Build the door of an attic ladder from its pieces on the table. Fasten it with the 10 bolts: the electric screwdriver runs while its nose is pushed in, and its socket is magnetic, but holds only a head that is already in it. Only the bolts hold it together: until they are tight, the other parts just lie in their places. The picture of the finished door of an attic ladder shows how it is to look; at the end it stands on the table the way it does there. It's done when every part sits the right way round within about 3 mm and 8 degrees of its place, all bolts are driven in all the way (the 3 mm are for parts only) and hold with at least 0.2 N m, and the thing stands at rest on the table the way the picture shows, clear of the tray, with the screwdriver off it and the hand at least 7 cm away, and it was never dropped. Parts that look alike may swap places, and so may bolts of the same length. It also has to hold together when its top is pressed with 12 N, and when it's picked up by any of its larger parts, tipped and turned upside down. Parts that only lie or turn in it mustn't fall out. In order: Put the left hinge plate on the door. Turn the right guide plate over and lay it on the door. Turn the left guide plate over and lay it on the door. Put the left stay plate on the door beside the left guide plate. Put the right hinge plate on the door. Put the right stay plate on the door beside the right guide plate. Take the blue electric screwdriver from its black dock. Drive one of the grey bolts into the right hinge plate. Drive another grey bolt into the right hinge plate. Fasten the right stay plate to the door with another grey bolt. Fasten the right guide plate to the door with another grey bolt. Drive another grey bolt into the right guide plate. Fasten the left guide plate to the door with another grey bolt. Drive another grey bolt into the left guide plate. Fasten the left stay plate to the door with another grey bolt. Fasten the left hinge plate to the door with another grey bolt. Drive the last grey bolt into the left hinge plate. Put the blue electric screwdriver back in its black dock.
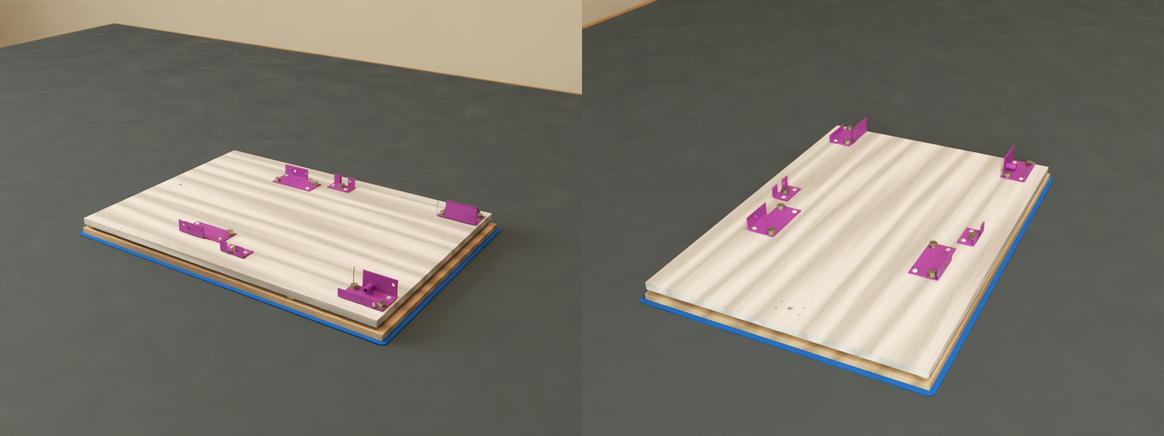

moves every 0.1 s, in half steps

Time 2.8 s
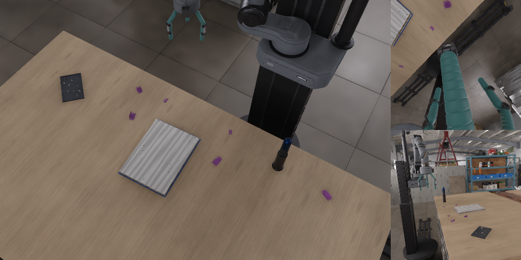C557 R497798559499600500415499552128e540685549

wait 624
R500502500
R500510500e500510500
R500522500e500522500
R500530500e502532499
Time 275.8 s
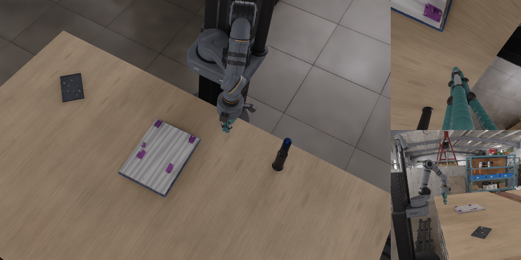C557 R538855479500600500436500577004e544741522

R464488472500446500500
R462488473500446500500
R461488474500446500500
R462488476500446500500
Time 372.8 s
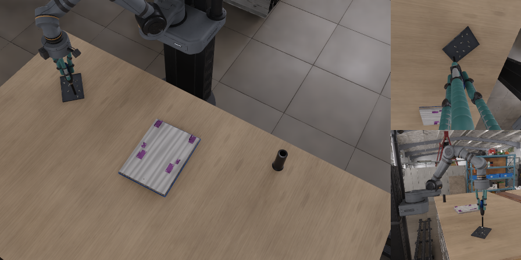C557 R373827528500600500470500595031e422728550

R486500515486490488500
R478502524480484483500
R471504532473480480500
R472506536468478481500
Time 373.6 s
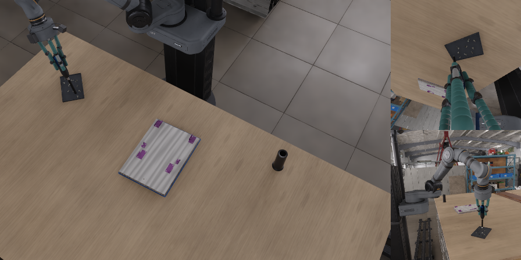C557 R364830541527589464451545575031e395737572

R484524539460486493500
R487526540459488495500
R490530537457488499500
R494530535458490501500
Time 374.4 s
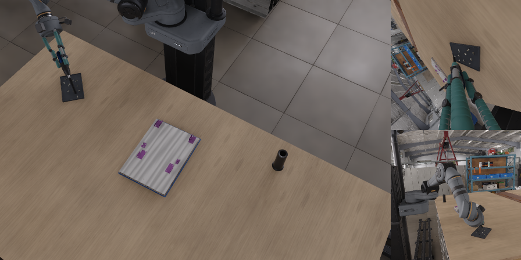C557 R361844556536554424442577527031e374762604

R504530522469498508500
R504526515475500506500
R503518508484500505500
R502510503492500503500
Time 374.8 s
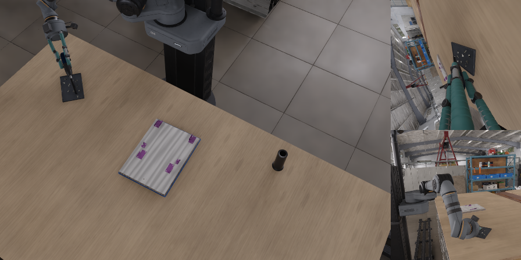C557 R361850560534539415438577511031e371774613

R501504502
hold
hold
hold
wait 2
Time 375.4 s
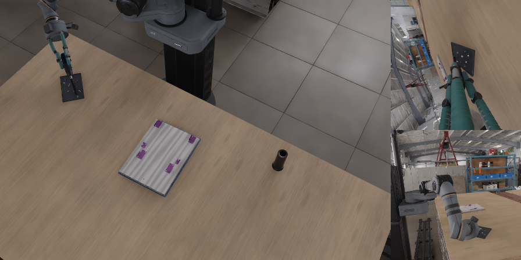C557 R361850560534539414437577511031e371775613

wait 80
R500500500
R502502499
R502504499497500500500
R503504498
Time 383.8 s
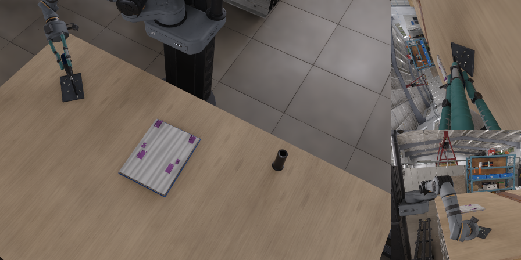C557 R362851560534539414437577510031e371775613

R502504496
R504502495
R504500495
R501500494
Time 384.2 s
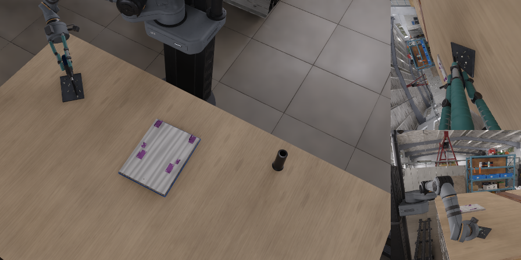C557 R362851559534538414437577510031e371776613

R501500494502500499500
R502500493502502496500
R504500495502504493500
R502498496504504492500
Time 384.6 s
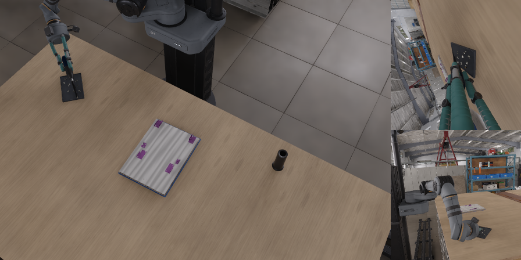C557 R363852557533538414441579512031e371776612

R500498497506504491500
R500500497506504488500
R502500499504504489500
R502500499504504492500
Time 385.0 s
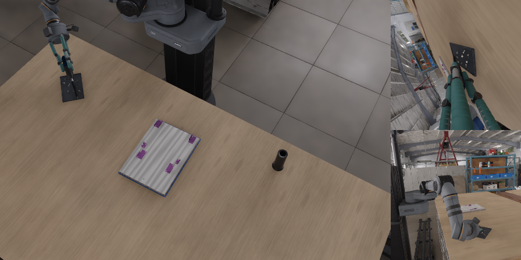C557 R363851557534539414447583517031e371775611

hold
R502500499500502497500
hold
R500500497500500500500
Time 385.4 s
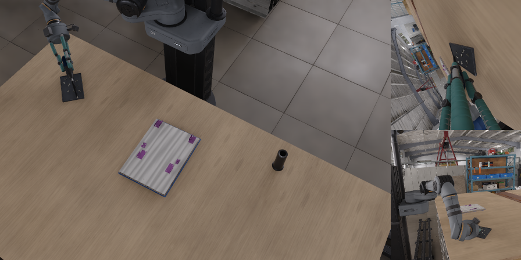C557 R363851557533538414449584518031e371775612

hold
hold
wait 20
R500500500
R500498500
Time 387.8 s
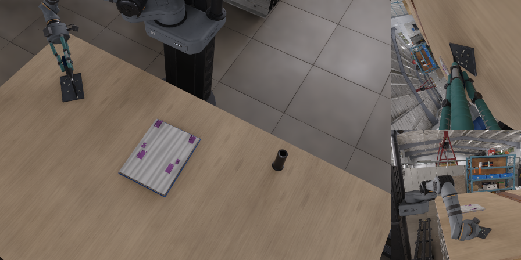C557 R363851557534539414449584518030e371775611

R500494503
R498490507
R496486508
R496480508
